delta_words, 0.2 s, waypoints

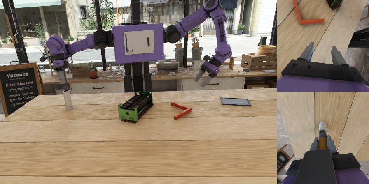R -448 297 1055, 2 100 0, 20 0 -98, 29. L 335 355 1063, -58 81 1, -28 -21 94, 60. Base. Camera 475, -2 35 94, 100 6 0

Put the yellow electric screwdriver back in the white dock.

R right 1 down 6 away 1 tipaway 0 close 29 L right 0 tipright 1 B500500499
